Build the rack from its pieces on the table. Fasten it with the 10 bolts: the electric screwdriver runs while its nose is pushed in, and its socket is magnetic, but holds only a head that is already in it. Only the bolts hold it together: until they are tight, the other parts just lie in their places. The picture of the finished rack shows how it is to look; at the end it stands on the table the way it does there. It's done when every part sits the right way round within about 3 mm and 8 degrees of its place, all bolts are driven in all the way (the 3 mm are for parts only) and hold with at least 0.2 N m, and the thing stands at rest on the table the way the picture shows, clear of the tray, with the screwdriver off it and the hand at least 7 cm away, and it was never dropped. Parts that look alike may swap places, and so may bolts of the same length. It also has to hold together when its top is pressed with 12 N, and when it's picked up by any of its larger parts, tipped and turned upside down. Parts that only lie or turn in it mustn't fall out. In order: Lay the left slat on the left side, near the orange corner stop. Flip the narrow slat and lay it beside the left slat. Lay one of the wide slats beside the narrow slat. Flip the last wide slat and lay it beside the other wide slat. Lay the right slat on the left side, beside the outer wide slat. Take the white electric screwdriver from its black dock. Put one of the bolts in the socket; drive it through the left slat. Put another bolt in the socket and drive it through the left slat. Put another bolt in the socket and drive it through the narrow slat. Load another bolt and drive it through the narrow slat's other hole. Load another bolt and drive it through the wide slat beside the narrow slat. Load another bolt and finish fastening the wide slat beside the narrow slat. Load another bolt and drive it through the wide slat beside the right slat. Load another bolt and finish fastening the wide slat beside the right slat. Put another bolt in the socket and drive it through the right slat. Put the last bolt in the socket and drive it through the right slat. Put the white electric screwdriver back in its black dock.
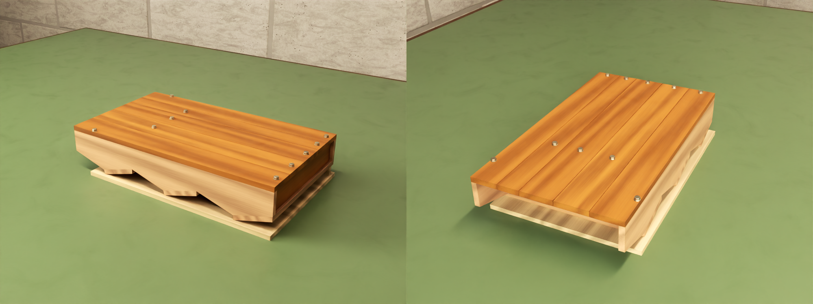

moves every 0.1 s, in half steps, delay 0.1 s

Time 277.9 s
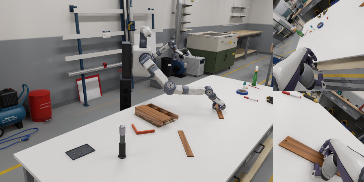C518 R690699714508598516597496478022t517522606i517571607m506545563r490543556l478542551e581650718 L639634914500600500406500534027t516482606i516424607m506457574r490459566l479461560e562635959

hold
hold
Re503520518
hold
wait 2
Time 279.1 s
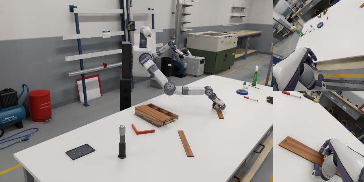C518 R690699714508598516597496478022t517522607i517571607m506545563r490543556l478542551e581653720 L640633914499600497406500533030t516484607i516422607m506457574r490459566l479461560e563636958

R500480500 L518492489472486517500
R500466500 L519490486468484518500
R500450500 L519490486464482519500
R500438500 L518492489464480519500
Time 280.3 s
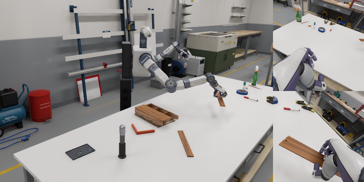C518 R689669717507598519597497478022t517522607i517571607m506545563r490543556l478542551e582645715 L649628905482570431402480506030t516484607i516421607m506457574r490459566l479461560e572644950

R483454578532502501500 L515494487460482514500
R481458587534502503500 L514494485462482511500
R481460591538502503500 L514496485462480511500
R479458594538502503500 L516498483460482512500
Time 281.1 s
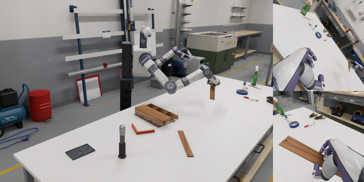C518 R682651750507580560596510476021t517522607i517571607m506545563r490543556l478542551e583650719 L656624898495522403406465497030t516484607i516421607m506457574r490459566l479461560e569657942

R479462592537502504500 L511496480460482507500
R479460592538502503500 L510498478464484506500
R477462592538502503500 L511498472471486506500
R477462594537504506500 L508498464478490504500
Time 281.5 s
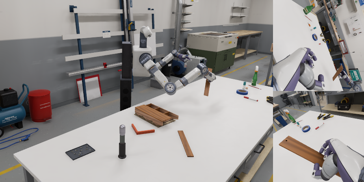C518 R677642769506562578596519478021t517522607i517571607m506545563r490543556l478542551e583655724 L658623894506496400409459496030t516484607i516421607m506457574r490459566l479461560e566665935

R477462594537504506500 L504500455486494502500e501526466
R479462592537502506500i503483493 L502500449
R479462594538502503500 L501500446
R481462593538502503500t500518494 L501500446
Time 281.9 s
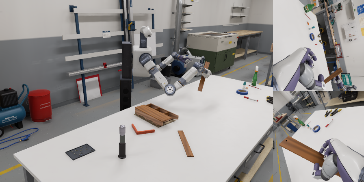C518 R673634788506541591594527481021t517522607i517571607m506545563r490543556l478542551e584661733 L660622886511486402410457496030t516484607i516421607m506457574r490459566l479461560e566670929

R479464594537502506500 L499500446
R479462594537502506500 L501500446
R479462592537504506500 L500498442
R477462594537504506500 L500498435
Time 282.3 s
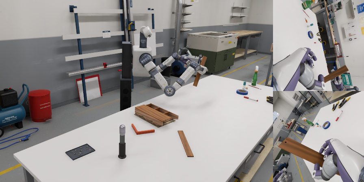C518 R669626806507517598593535487021t515522607i517571607m506545563r490543556l478542551e585667744 L660622875511486402410457496030t516484607i516421607m506457574r490459566l479461560e567672926

R478464588535502506500t502518493e496518551 L499498432
R478466583533502505500e497508524 L500500429
R484476565524502505500e499502504 L500500427
R487486548518502503500 L500500427
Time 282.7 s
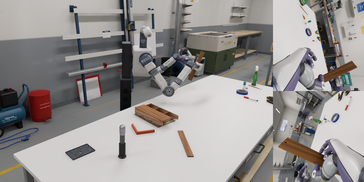C518 R665618824509494599591541495021t515522607i517571607m506545563r490543556l478542551e584671755 L660622862511486402410458496030t516484607i516421607m506457574r490459566l479461560e570673920

R495492526511500501500 L498498428
R498496513504500501500 L498500430
L497500434
R500500500 L498498442
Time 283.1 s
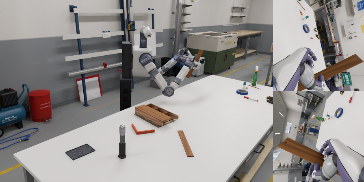C518 R663615831509485598591542498021t515522607i517571607m506545563r490543556l478542551e584672757 L660622848511486402410457496030t516484607i516421607m506457574r490459566l479461560e573675913

L498498459
L498500473
L500500487
hold
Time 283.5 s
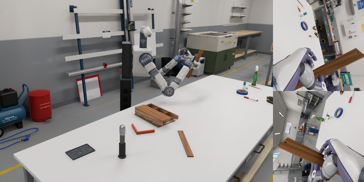C518 R663615831510486598590542497021t515522607i517571607m506545563r490543556l478542551e584672757 L660621839511486402410457496030t516484607i516421607m506457574r490459566l479461560e575675908

Rt502518494
Ri503483492
hold
hold
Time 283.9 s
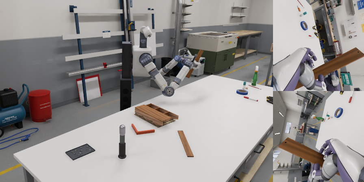C518 R663615831510486598590542497021t515522607i517571607m506545563r490543556l478542551e584672757 L660621838511486402410457496030t516484607i516421607m506457574r490459566l479461560e576675907

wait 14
L501500496
Rt503518493 L501500489498500499500
L503500480
L503500474498500499500
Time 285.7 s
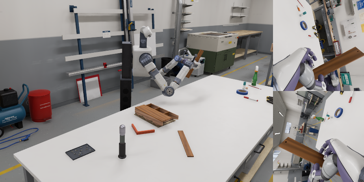C518 R663615831510486598590542497021t516522607i517571607m506545563r490543556l478542551e584672757 L660621837511485402409458496030t516484607i516421607m506457574r490459566l479461560e576676907

L502498472497502497500
Ri503484492 L502498472
Rt501518493 L502500479498500499500
L501500483498500499500e501498498
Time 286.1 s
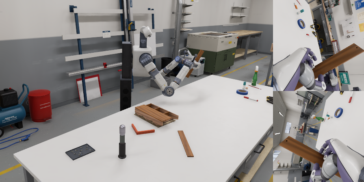C518 R663615831510486598590542497021t517522607i517571607m506545563r490543556l478542551e584672757 L661621832510483402409459498030t516484607i516421607m506457574r490459566l479461560e576676903

L502502491
hold
hold
hold
hold
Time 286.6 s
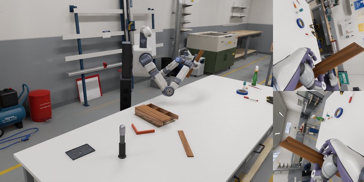C518 R663615831510486598590543497021t517522607i517571607m506545563r490543556l478542551e584672757 L661621830510482402408460498030t516484607i516421607m506457574r490459566l479461560e577676903

hold
hold
hold
hold
Rt500518493
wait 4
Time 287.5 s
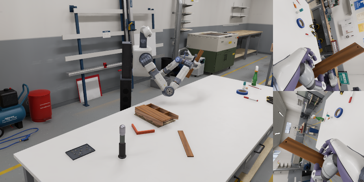C518 R663615831510486598590542497021t516522607i517571607m506545563r490543556l478542551e584672757 L661621830510482402408460498030t516484607i516421607m506457574r490459566l479461560e577676903

L499498496
L500498492499500502500
L500498485499500504500e508498498
L500500485499500504500t500498499i500503500
L499500490499500504500t500497500l500500499e506494507
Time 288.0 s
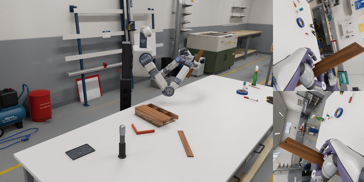C518 R663615831510486598590542497021t516522607i517571607m506545563r490543556l478542551e584672757 L661621829510482402409458498030t516484607i516421607m506457574r490459566l479461560e577676902

L498498494t500491499i501508498m500500498r500500498l500500498
Lt501485496i502514495m500500497r500500497l500500497
Lt500501500i500499501m500500501r500500501l500500501
L500500500t500504500i499499501m500500502
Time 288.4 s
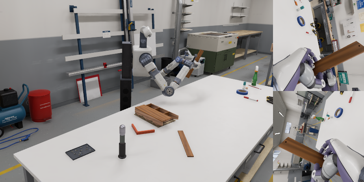C518 R663615831510486598591542497021t516522607i517571607m506545563r490543556l478542551e584672757 L661621827510482402410457499020t516478606i517428606m506457572r490459564l479461558e578675903

Lt501497499i501506499m500499500r500500501l500500501
Lt501488497i502513496m500500497r500500497l500500497
Lt502484496i503515494l500500497
Lt501487497i502513495m500500497r500500497
